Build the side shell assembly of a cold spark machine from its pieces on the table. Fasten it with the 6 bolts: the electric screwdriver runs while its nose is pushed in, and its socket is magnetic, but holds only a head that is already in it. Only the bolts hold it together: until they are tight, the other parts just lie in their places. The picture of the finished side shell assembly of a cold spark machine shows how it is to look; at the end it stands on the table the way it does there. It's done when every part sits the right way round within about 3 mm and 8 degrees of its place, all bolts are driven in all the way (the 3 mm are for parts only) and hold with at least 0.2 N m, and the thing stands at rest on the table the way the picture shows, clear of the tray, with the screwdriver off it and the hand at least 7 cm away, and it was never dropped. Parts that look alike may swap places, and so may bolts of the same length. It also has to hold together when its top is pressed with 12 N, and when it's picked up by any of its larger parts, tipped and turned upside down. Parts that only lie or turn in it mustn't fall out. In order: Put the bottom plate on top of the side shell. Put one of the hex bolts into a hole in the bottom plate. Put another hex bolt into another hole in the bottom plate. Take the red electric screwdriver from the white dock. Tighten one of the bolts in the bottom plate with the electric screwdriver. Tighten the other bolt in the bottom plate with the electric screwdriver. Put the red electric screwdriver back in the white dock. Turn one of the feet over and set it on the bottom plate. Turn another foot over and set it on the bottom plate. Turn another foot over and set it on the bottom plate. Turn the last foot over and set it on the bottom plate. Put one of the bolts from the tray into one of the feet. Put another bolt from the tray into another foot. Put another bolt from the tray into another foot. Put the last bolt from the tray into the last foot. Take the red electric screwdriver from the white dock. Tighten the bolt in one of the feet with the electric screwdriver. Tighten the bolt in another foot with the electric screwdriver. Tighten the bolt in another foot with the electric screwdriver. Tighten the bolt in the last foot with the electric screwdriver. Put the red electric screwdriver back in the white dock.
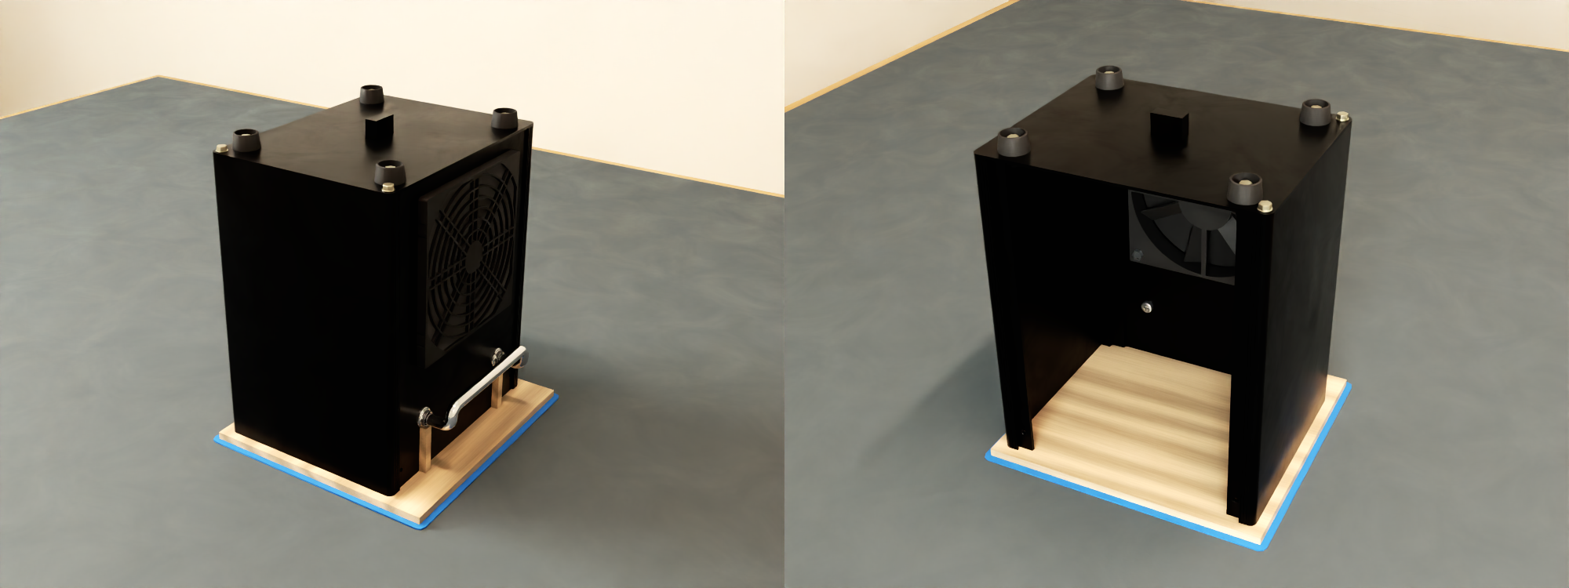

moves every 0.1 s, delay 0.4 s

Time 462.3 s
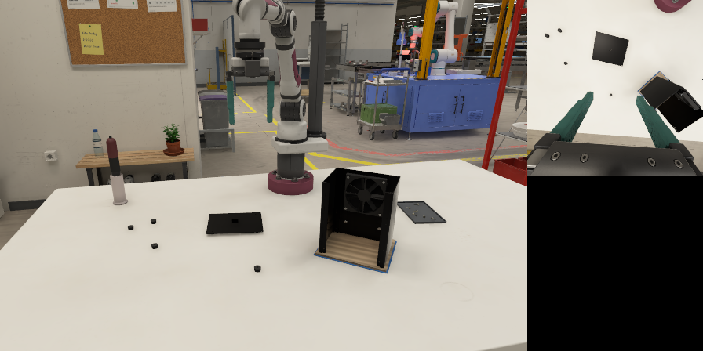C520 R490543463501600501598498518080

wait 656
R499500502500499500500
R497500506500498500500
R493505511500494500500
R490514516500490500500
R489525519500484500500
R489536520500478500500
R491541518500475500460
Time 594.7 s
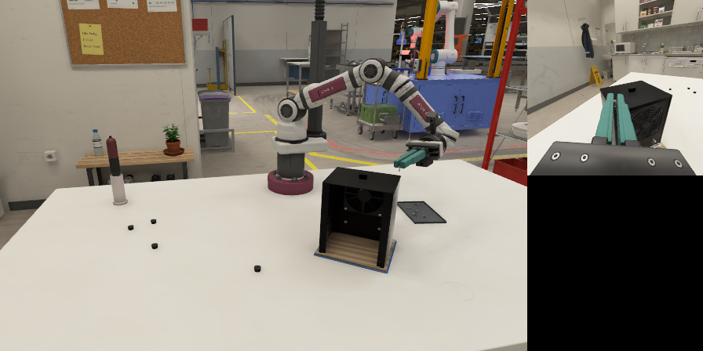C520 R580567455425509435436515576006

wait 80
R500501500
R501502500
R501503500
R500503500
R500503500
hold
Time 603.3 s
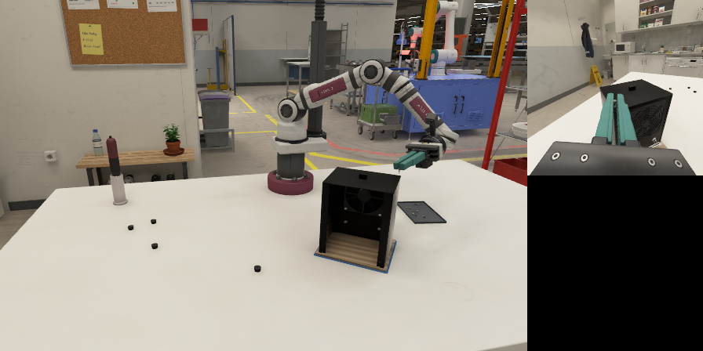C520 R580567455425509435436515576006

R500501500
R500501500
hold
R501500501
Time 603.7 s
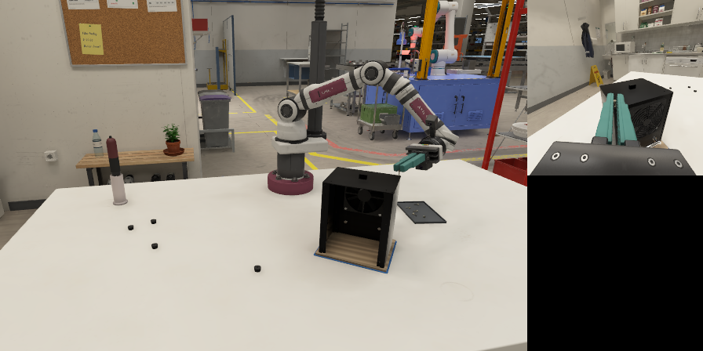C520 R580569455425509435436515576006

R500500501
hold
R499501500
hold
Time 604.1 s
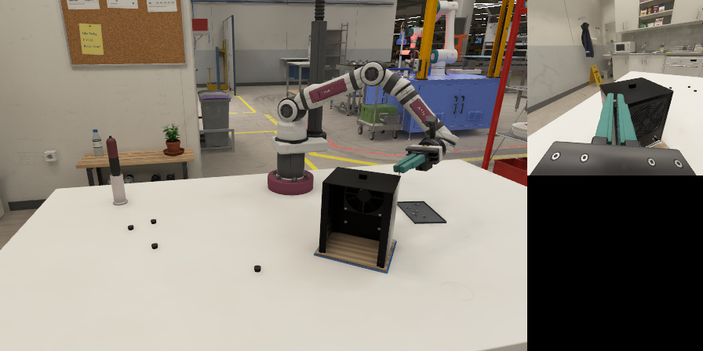C520 R580569455425509435436515576006

R500501500
R500501499
R500502500
hold
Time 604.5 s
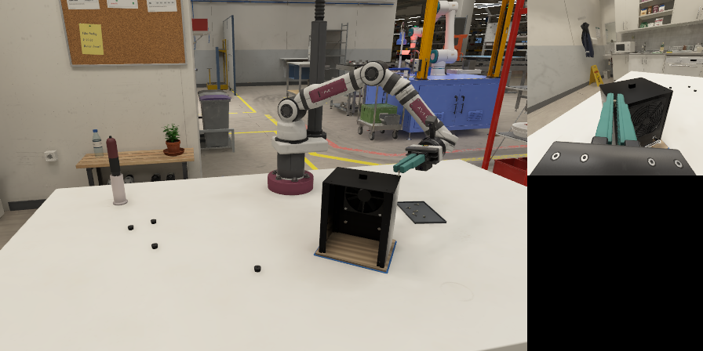C520 R580569455425509435436515576006

R500501500
R500502500
R500502500
R500502500
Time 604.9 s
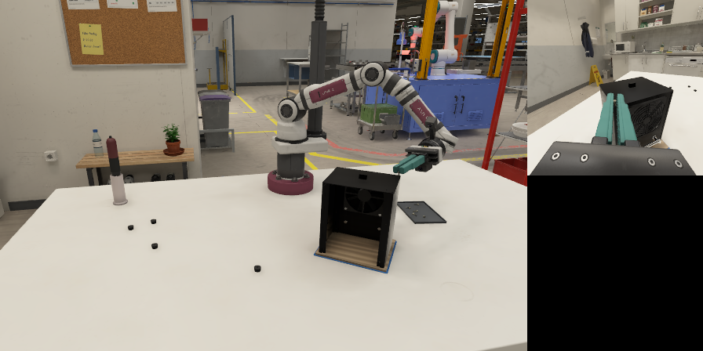C520 R580570455425509435436515576006

hold
hold
hold
hold
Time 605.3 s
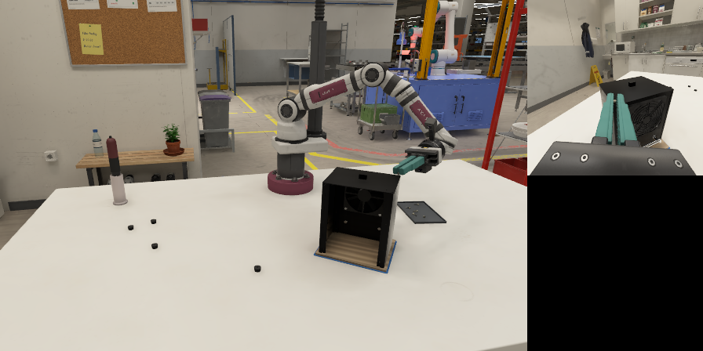C520 R580570455425509435436515575006

hold
hold
hold
R500501500500500499514
R500501500500500499507
hold
R500501500
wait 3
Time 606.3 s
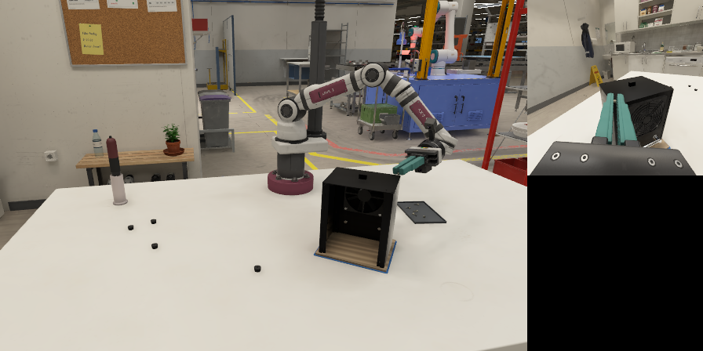C520 R580571455425509435436515575018

hold
hold
hold
hold
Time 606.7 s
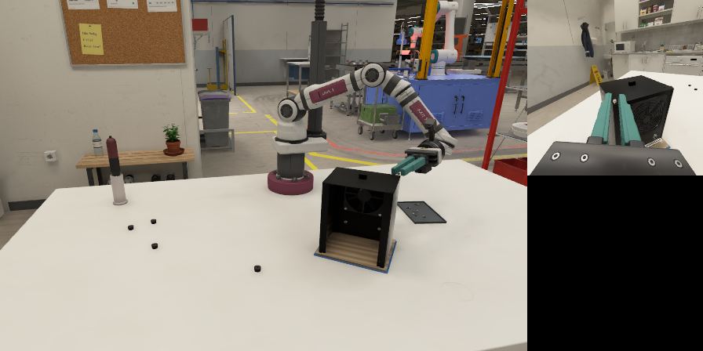C520 R580571455425509435436515575013

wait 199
R500494500
R500487501
R507486510500504496500
R516490522500509491500
R521499529500514485500
R522510532500518481500
R521518530499520479500
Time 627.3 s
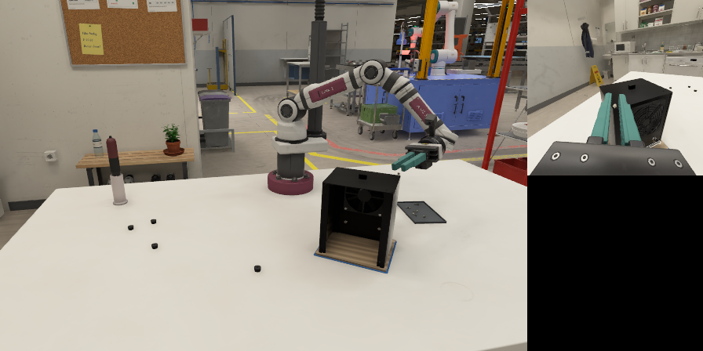C520 R581567457424511436438517577013

R520522528499520479497
R518525525500520479507
R517527522500520478500
R515527521500520478500
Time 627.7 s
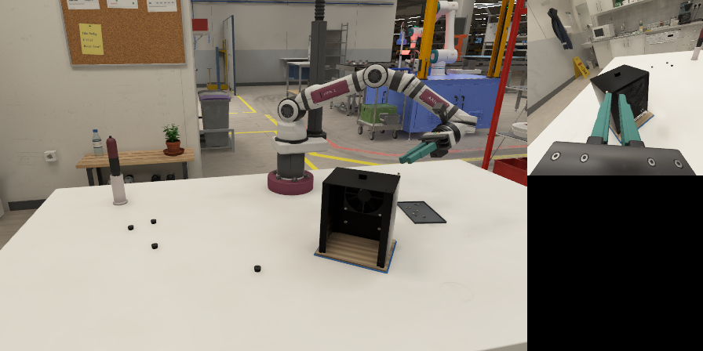C520 R590569469416532456465530589013

R514528521500520478500
R514529520500520478500
R514529519500520478500
R515529520500521478500
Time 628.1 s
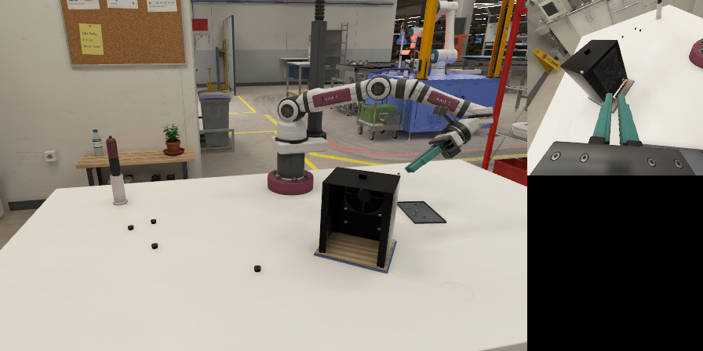C520 R597581480421558480503536593010

R517530521500521478500
R518533522500520477500
R518535523500520478500
R517534521500517481500
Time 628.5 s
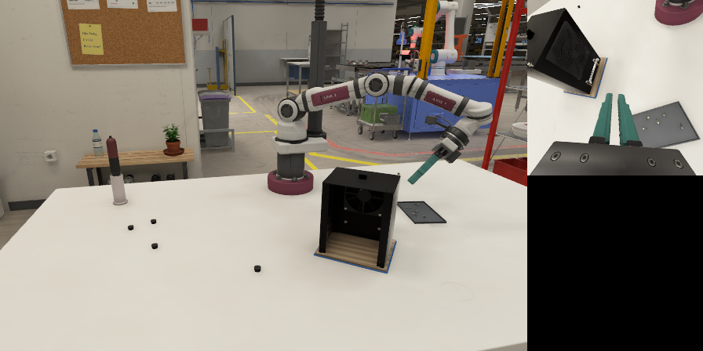C520 R603593489440580500540530587010

R514532517500513486500
R509525511500508491500
R504517504
R501509500
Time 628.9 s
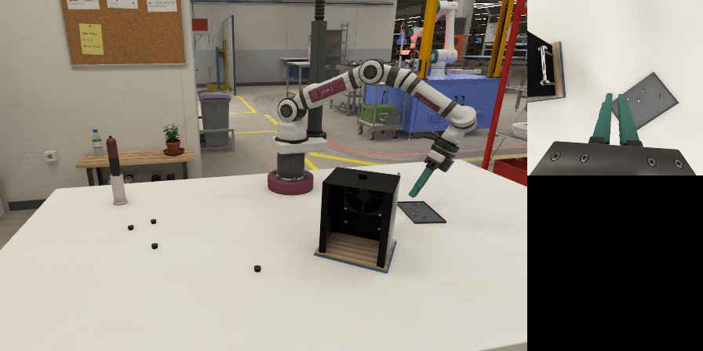C520 R610608498467594512568515572010

hold
hold
hold
hold
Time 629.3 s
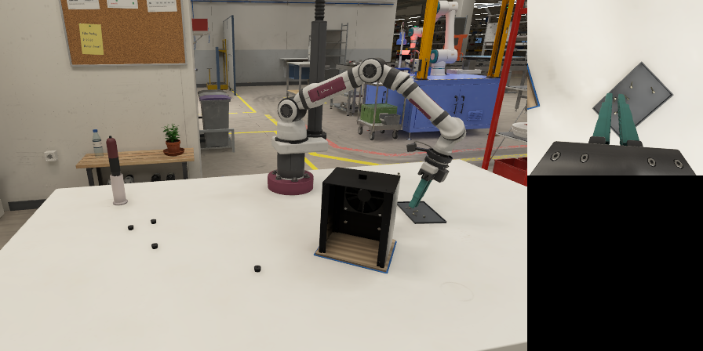C520 R612616501475596514574509567010

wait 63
R500503500
R499508500
R499510500
R500510500
R500508500500501500500
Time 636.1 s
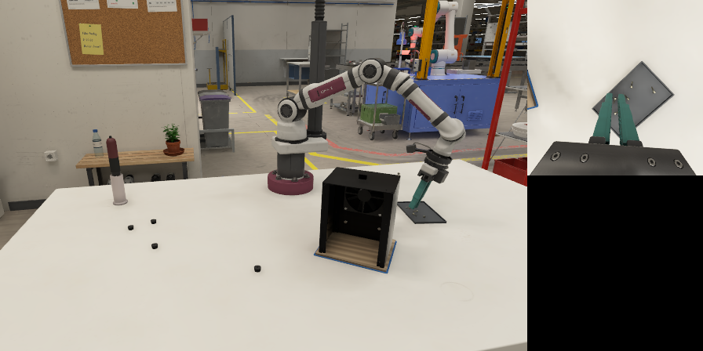C520 R612617501476596514574509567010

R500504500
R500502500
hold
hold
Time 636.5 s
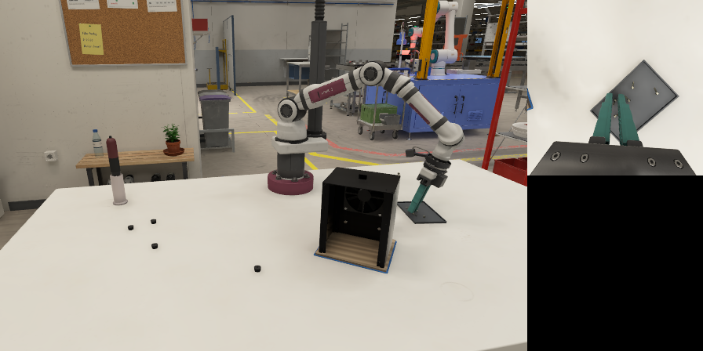C520 R612621501475596514574509567010

hold
hold
hold
hold
R500500500500500500490
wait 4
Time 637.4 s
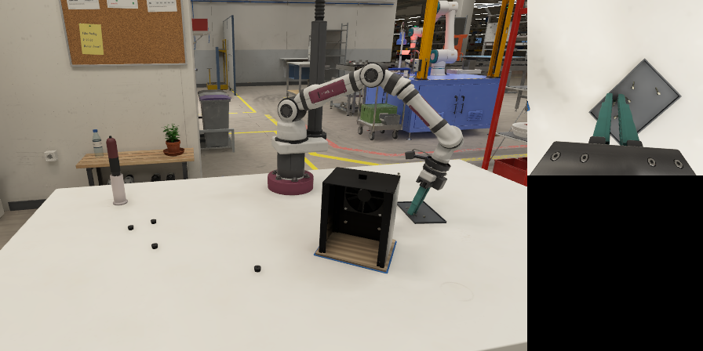C520 R612622501476596514574509566010

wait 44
R500496500
R500489500
R498481494500496501500
R493474484499489504500
R488470475498482507500
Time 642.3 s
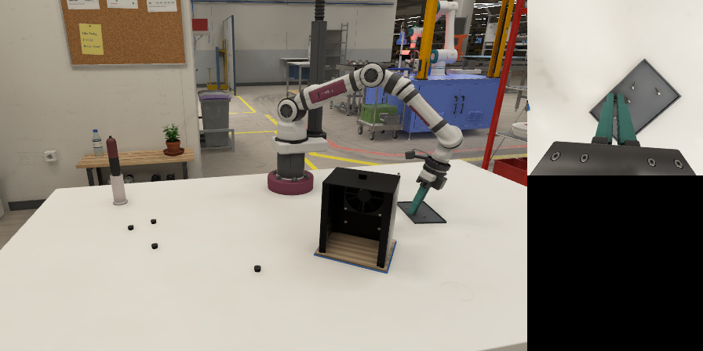C520 R612621501476596514574509566006

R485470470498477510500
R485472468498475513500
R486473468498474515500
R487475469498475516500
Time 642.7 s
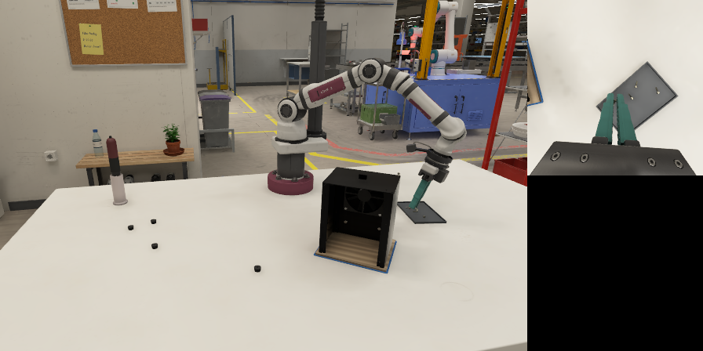C520 R610614498473596511569511572006

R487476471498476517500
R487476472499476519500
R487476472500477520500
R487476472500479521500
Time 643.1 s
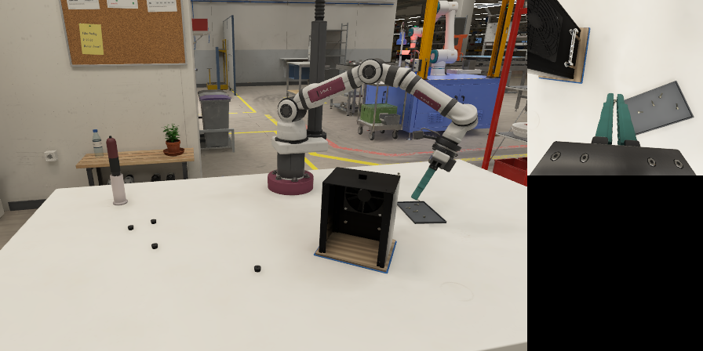C520 R604599482454589495532522592006

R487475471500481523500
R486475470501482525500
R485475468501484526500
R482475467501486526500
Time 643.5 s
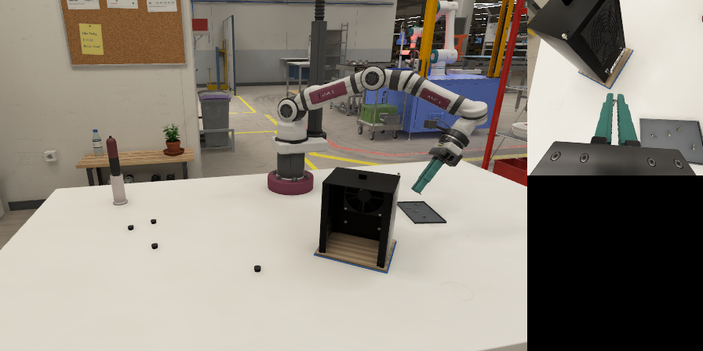C520 R599589470437574476493525597006

R480476466502488527500
R477476463502490529500
R473476461502493529500
R469480461502496527500
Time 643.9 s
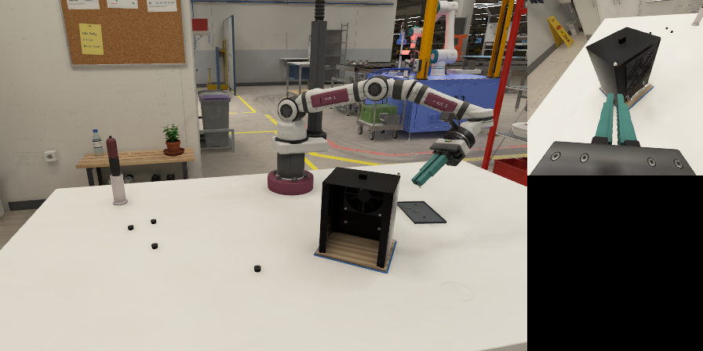C520 R593577457423549460462514591006

R466487463502498524500
R467494469501499520500
R472501476500500514500
R482506485500500508500
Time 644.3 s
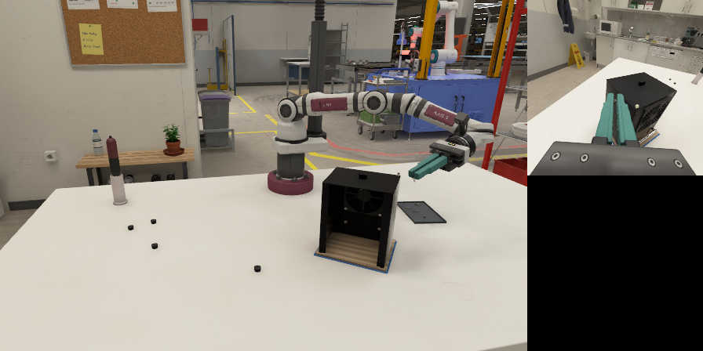C520 R582567441414518452450492586006

R493508494
R499507499
hold
R500501500
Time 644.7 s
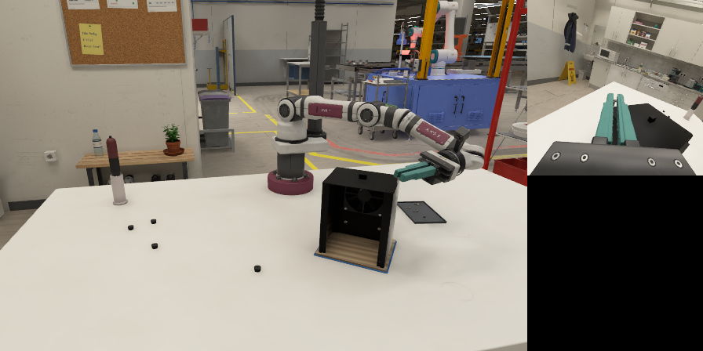C520 R569566429412497452454479586006

hold
hold
hold
R500500500500500501500
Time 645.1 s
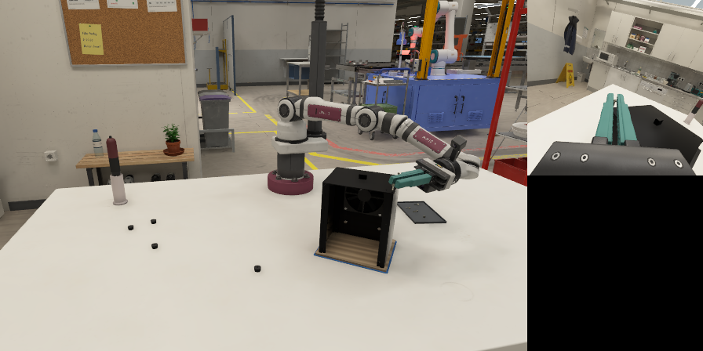C520 R568568428412496452454478586006

hold
hold
hold
hold
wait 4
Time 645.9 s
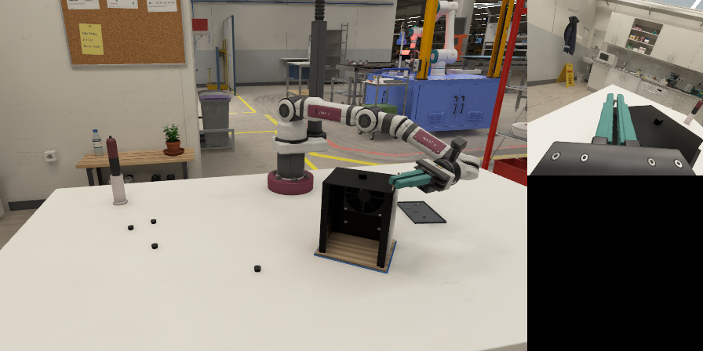C520 R568568428413495452454477586006

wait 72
R500501501498500499500
R500501501496500498500
R500502501496500498500
R500502500497500498500
R500502500
R500503500
hold
R499500500
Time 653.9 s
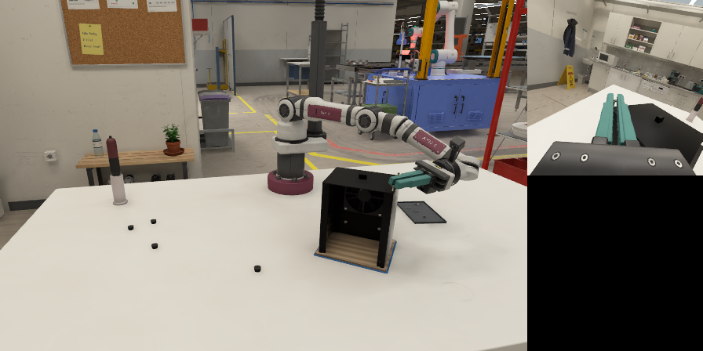C520 R568568428412495452453483587006

R500500500
R500500501
hold
R499500500
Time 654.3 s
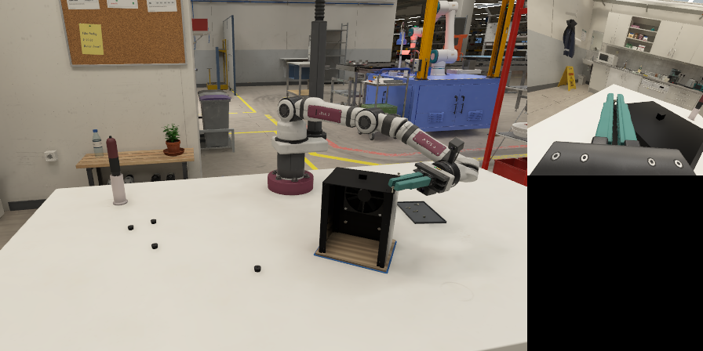C520 R568569428412495452453484587006

hold
R500501500
hold
R500502500
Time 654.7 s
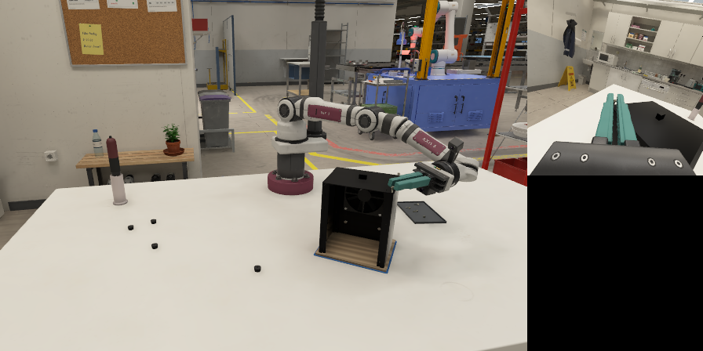C520 R568569429412495452453484587006

R500502500
R499502500
R499502500
hold
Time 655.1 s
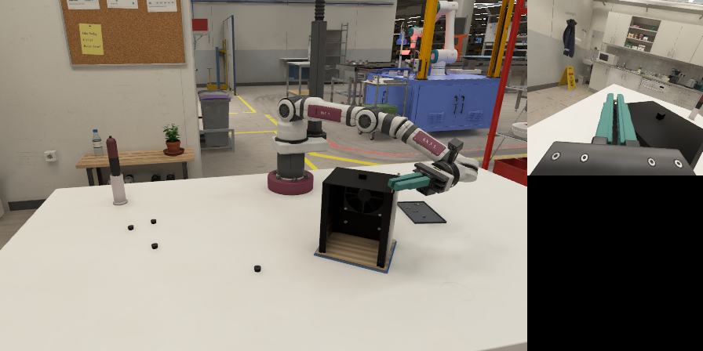C520 R568569429412495452453484587006

R500501501
R500501501
R500501500
hold
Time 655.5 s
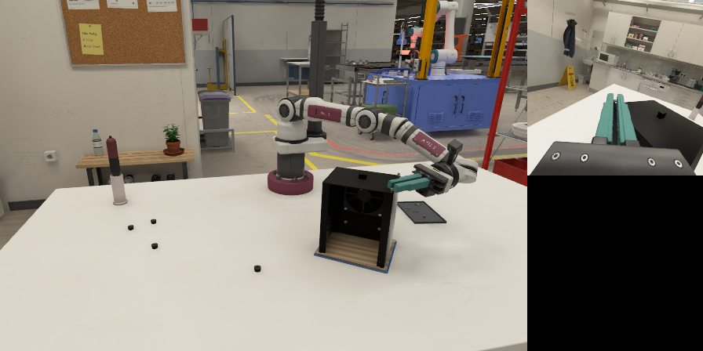C520 R568570429412495452453484587006

hold
R500501500500500500500
hold
hold
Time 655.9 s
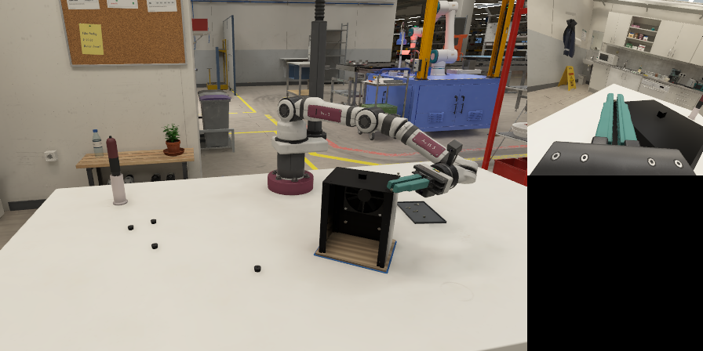C520 R568570429412495452453484587006

hold
R500500500500500500515
R500500500500500500507
hold
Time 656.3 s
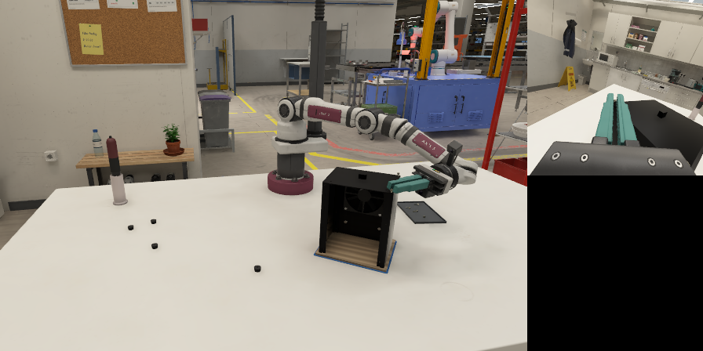C520 R568571429412495452453484587006

hold
R500500500
hold
hold
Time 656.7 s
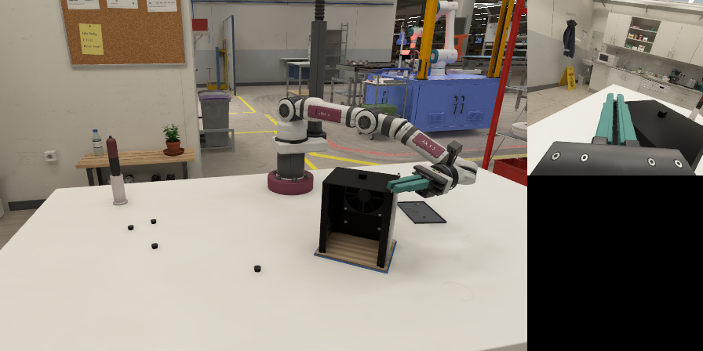C520 R568571429413494452453484587006

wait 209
R500499500
R500493500
R498485501
R490477504500502499500
R479471507499504499500
R469469511499505499500
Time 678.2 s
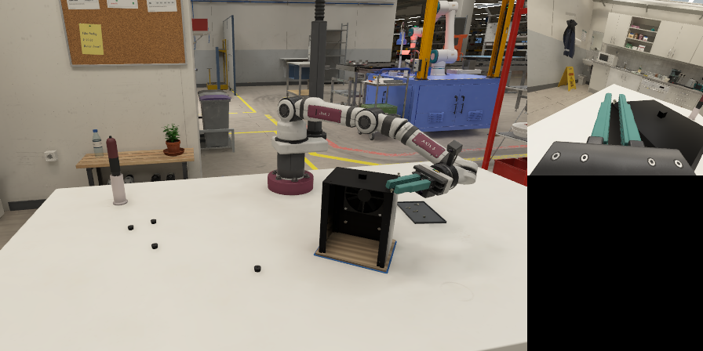C520 R568569429413495452453484587013

R462470515499507499500
R456474518499509498500
R453479520498509498500
R451486521498510498500
